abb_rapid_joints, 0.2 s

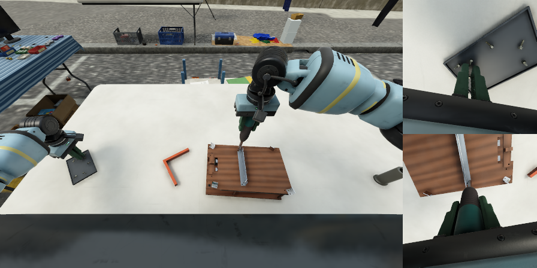R joints 104 36 -81 103 -94 97 67, 479 -157 239, 0 -1 -100, 0 100 -1, 32. L joints 55 53 -31 62 59 -85 77, 489 563 24, 0 0 -100, -99 13 0, 6. Torso joints 460. Base. Camera 156 0 610, 62 0 -78, 0 -100 0
T_ROB_R: MoveAbsJ [103.8,36.0,-80.6,103.2,-93.6,97.0,66.8], vmax, fine, tool0;
T_ROB_R: g_MoveTo 32.4;
T_ROB_L: MoveAbsJ [54.8,52.5,-30.8,61.9,58.8,-84.6,76.8], vmax, fine, tool0;
T_ROB_L: g_MoveTo 6.3;
Set_torso [459.9];
Set_base [0.0,0.0,0.0];

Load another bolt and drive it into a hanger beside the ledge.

T_ROB_R: MoveAbsJ [103.9,36.0,-80.5,103.2,-93.5,97.0,66.8], vmax, fine, tool0;
T_ROB_R: g_MoveTo 0.0;
T_ROB_L: MoveAbsJ [54.6,52.2,-30.9,61.3,58.6,-83.9,76.5], vmax, fine, tool0;
T_ROB_L: g_MoveTo 8.2;
Set_base [-0.1,0.2,0.0];
